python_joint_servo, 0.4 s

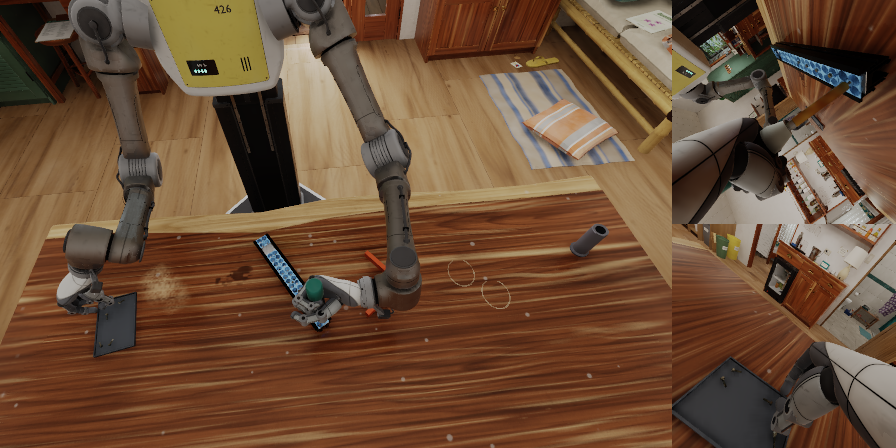R joints 14 10 -6 97 -21 -101 81, 573 -376 35, 6 9 -99, 24 -97 -7, 0, tips 18 39 122, 19 62 124, 7 47 80, -11 44 71. L joints 37 27 -10 66 117 -82 -170, 713 126 171, 60 -80 -6, 80 60 3, 0, tips 22 -63 116, 22 -40 73, 6 -39 73, -10 -36 66. Torso joints 764. Base. Camera 954 203 869, -56 4 -83, 11 99 -2
right.servo_j([0.248, 0.183, -0.111, 1.690, -0.359, -1.764, 1.411])
right.gripper.move(0.000)
right.move_thumb(0.018, 0.039, 0.122)
right.move_index(0.019, 0.062, 0.124)
right.move_middle(0.007, 0.047, 0.080)
right.move_ring(-0.011, 0.044, 0.071)
left.servo_j([0.639, 0.476, -0.181, 1.156, 2.037, -1.431, -2.964])
left.gripper.move(0.000)
left.move_thumb(0.022, -0.063, 0.116)
left.move_index(0.022, -0.040, 0.073)
left.move_middle(0.006, -0.039, 0.073)
left.move_ring(-0.010, -0.036, 0.066)
torso.move(0.764)
base.move(0.000, 0.000, 0.000)

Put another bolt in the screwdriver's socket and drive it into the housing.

right.servo_j([0.249, 0.183, -0.111, 1.689, -0.359, -1.765, 1.411])
right.move_index(0.019, 0.062, 0.123)
left.servo_j([0.635, 0.467, -0.173, 1.135, 2.043, -1.441, -2.995])
left.move_thumb(0.024, -0.071, 0.111)
left.move_index(0.022, -0.047, 0.061)
left.move_middle(0.006, -0.049, 0.064)
left.move_ring(-0.011, -0.045, 0.059)
